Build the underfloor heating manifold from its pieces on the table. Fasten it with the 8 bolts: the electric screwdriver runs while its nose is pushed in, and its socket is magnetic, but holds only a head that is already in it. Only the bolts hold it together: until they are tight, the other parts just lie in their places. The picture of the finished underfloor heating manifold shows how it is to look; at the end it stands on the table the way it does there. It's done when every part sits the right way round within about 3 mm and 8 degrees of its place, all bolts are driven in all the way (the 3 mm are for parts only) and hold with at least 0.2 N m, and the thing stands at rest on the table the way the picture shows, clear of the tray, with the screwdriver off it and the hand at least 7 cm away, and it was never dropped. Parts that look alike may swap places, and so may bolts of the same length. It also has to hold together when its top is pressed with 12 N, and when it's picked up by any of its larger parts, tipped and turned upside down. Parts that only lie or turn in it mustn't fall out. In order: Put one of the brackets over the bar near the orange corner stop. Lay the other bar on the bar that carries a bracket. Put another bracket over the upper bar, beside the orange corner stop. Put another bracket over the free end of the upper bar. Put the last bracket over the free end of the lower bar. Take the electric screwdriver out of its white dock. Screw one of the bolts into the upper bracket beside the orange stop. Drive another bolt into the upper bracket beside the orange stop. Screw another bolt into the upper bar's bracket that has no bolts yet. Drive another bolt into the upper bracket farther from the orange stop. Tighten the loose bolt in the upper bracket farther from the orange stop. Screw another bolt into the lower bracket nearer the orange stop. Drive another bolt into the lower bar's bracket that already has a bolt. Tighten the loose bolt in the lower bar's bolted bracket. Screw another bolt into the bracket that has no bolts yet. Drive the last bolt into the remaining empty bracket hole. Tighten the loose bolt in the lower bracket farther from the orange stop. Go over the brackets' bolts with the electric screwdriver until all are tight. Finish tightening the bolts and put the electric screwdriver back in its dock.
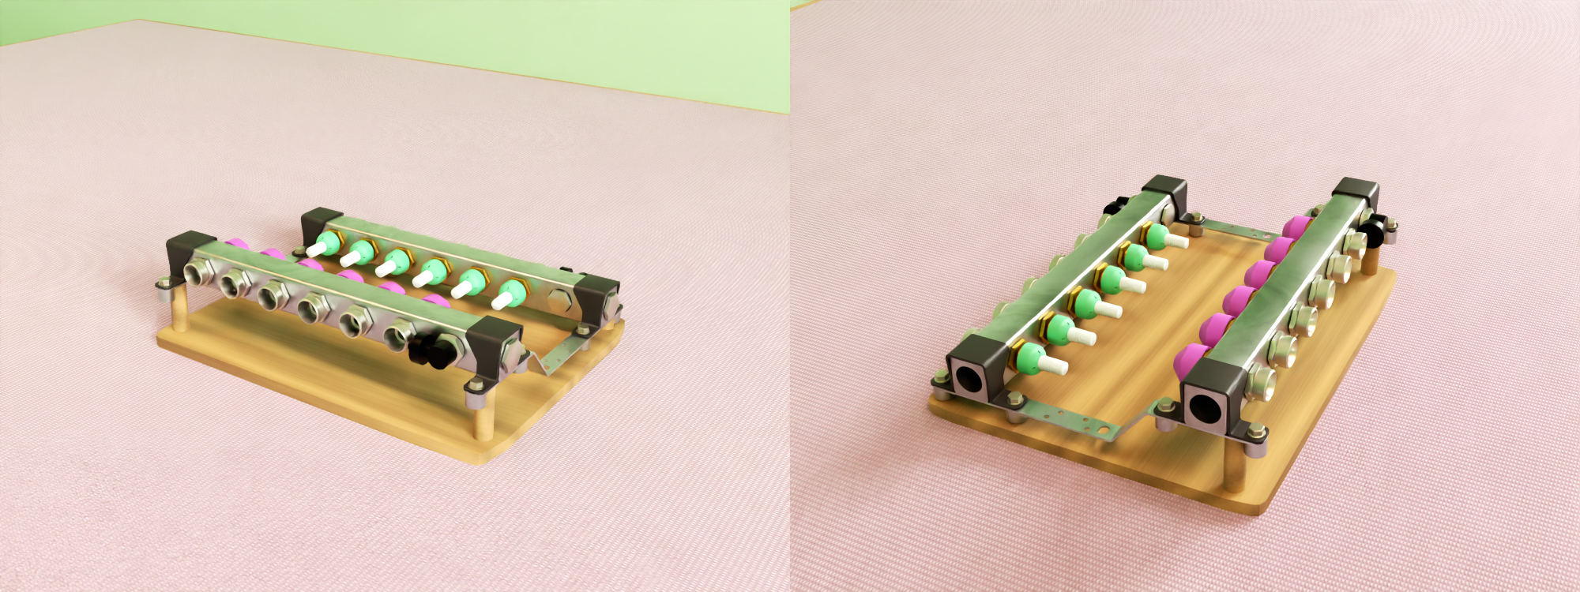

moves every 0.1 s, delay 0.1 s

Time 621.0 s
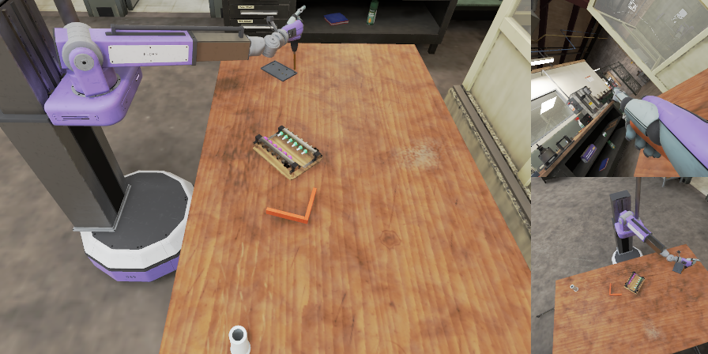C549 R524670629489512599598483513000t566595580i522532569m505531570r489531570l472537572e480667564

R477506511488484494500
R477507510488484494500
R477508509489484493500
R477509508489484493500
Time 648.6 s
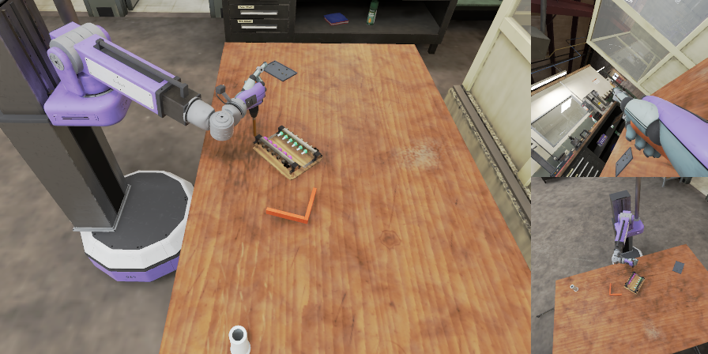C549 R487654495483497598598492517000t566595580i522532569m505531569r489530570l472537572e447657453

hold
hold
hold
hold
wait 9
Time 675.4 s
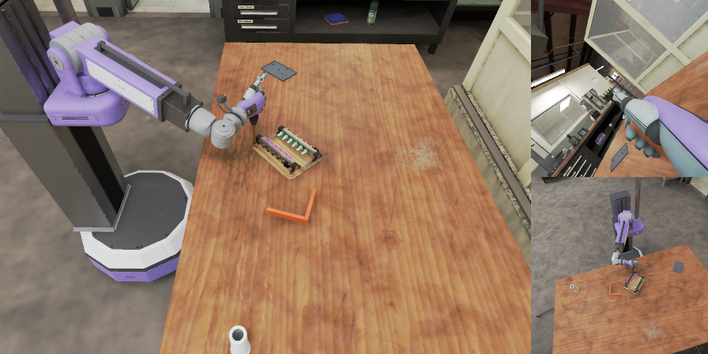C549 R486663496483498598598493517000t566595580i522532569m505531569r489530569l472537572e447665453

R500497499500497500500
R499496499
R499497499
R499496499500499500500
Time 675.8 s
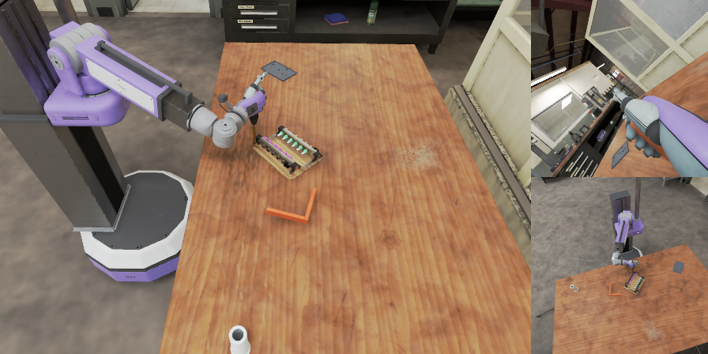C549 R486663496480498598598493520000t566595580i522532569m505531569r489530570l472537572e448664453

R499496500
R499496500
R499497500
hold
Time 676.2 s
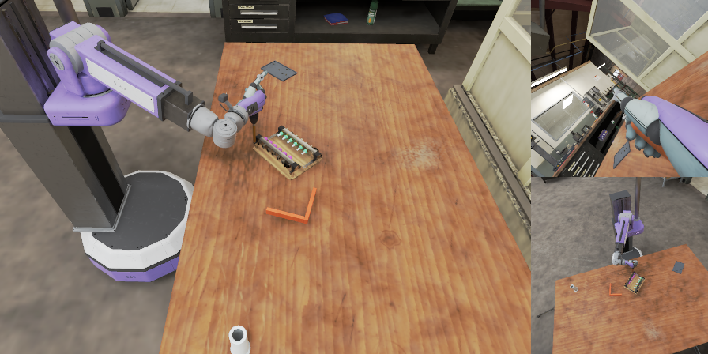C549 R486662495479497598598493521000t566595580i521532569m505531569r489530570l472537572e448663453

hold
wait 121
R499495500
R499490500
R501481503499499500500
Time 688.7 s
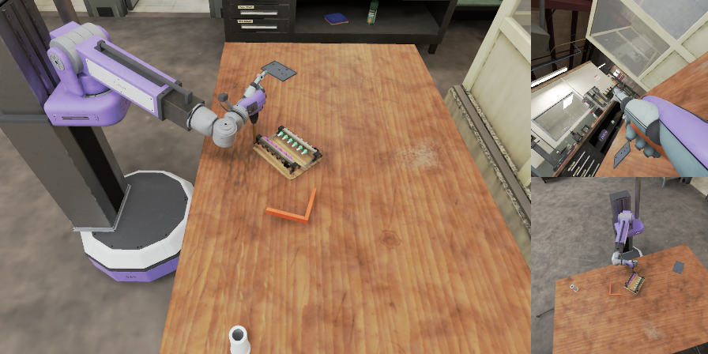C549 R486660495479497598598493521000t566595580i521532569m505531569r489530570l472537572e448662453

R502473508500498500500
R505473521500495499500
R509477537500493499500
R511484549500491500500
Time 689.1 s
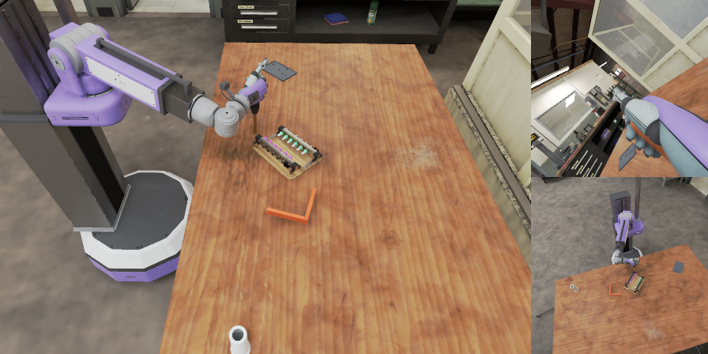C549 R488651501474498597596493526000t566595580i521532569m505531569r489530570l472537572e453654459

R511488554500489500500
R510494555500489500500
R510498555500489500500
R511502555499489500500
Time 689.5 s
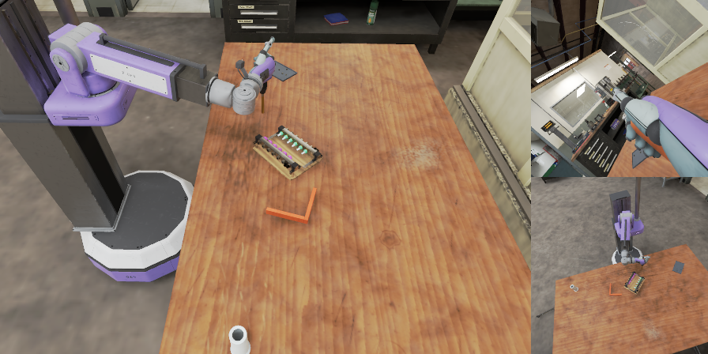C549 R492647523460497591591493540000t566595580i521532569m505531569r489530570l472537572e464652476

R512504555499490500500
R512504555500490500500
R510504556500490500500
R509504555499490499500
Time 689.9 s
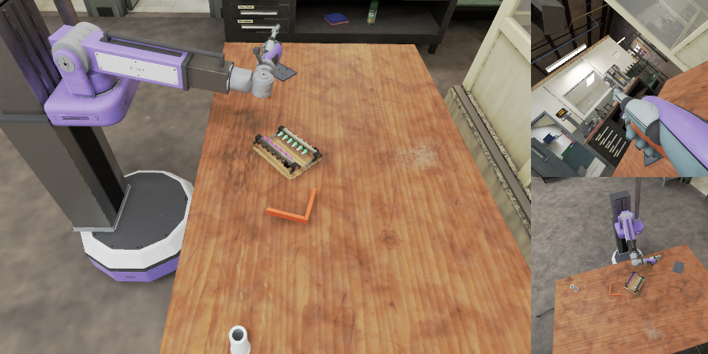C549 R496649546446497584584493554000t566595580i521532569m505531569r489530570l472537572e476654494

R508504556499490499500
R508503557500489500500
R508502555500489500500
R509503555499490500500
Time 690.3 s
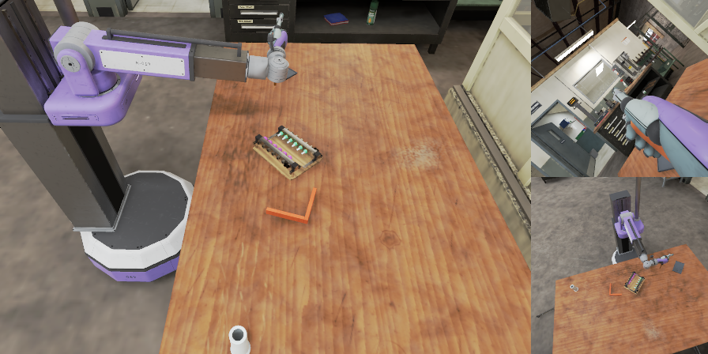C549 R499651572432496573573493568000t566595580i521532569m505531569r489530570l472537572e488655514

R509504555499490499500
R508507555500490499500
R507510554500490499500
R505515552499490500500
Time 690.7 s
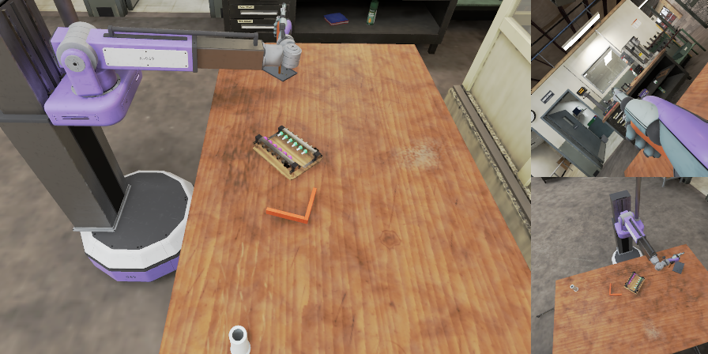C549 R502654594421497562562493578000t566595580i521532569m505531569r489530570l472537572e500658536

R504519549499491500500
R503521539500493500500
R502521527500495499500
R500519514
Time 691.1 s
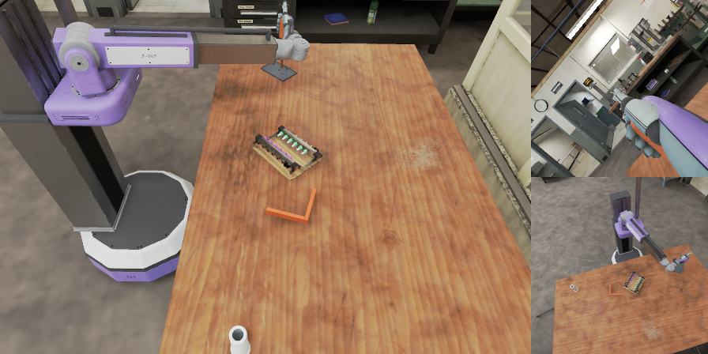C549 R504662609415496553553493585000t566595580i521532569m505531569r489530570l472537572e508666553

R500514505
R499507500
R499502499
hold
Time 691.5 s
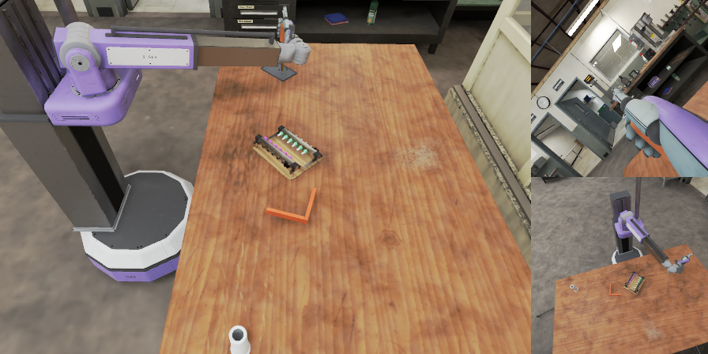C549 R504667612415497552552493585000t566595580i521532569m505531569r489530570l472537572e508670555

hold
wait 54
R499500499
R500502499
R500503499
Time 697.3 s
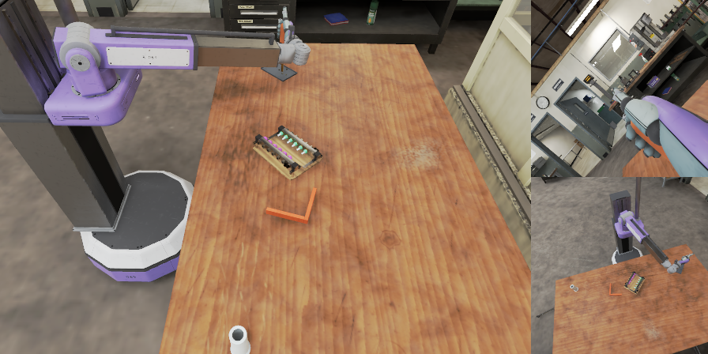C549 R504668612415497552552493585000t566595580i521532569m505531569r489530570l472537572e508670555

R500503498
R499503498
R499502499
R499500499
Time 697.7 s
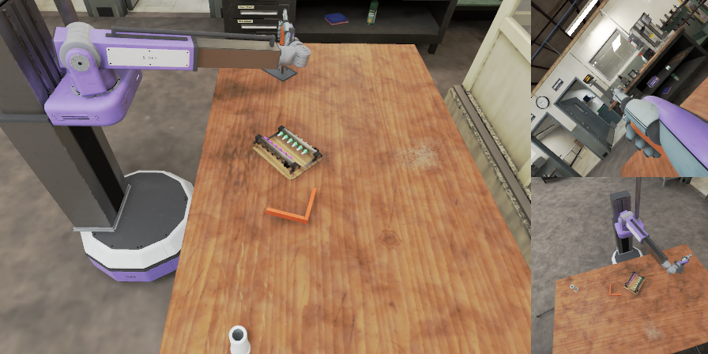C549 R504670612415497552552493585000t566595580i521532569m505531569r489530570l472537572e509672554

hold
hold
hold
hold
hold
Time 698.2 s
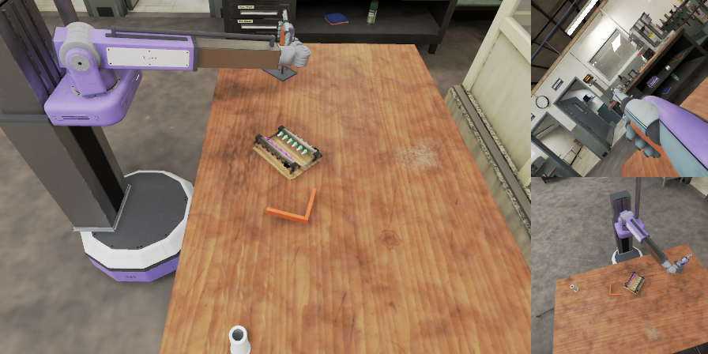C549 R504670612415497552552493585000t566595580i521532569m505531569r489530570l472537572e509672554

R500499500
R501499501500503499500
R504498502500507499500
R507498504500511500500
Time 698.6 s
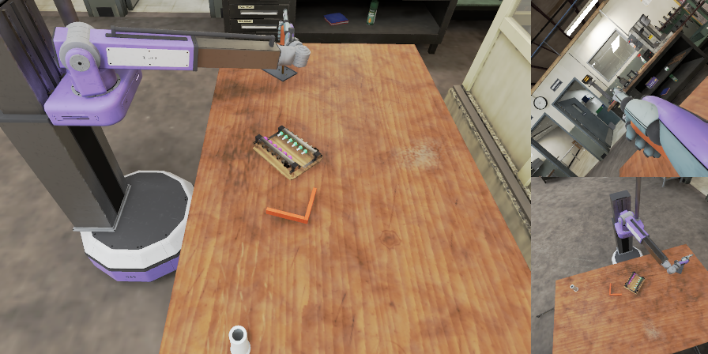C549 R505670612417498556556493583000t566595580i521532569m505531569r489530570l472537572e507672554

R510498506500515500500
R511498506500518500500
R512498506500520499500
R513498506500520499500
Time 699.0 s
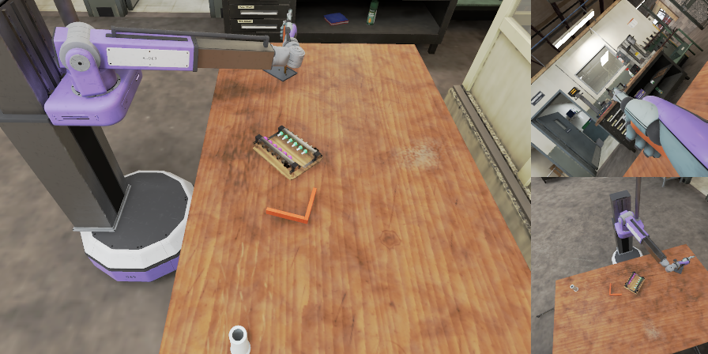C549 R511670616432498574574493567000t566595580i521532569m505531569r489530570l472537572e501671553

R513498506500520500500
R514498506500520500500
R514498505500520500500
R515498504500520500500
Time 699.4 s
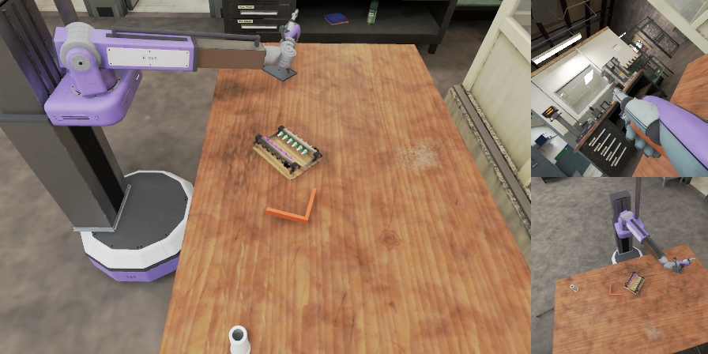C549 R518670619455497589589493545000t566595580i521532569m505531569r489530570l472537572e493671554

R515498504500520500500
R515499504500520500500
R514499503500519500500
R511499502500516500500
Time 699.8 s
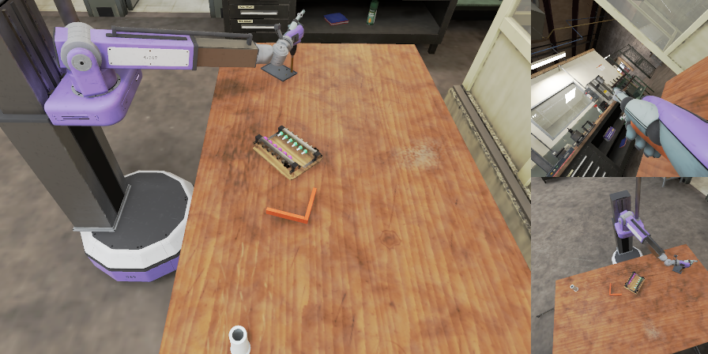C549 R525670621480497598598493520000t566595580i521532568m505531569r489530569l472537572e486671557

R509499501500512500500
R507499500500507500500
R506499498m500501493
R506498498500501499500
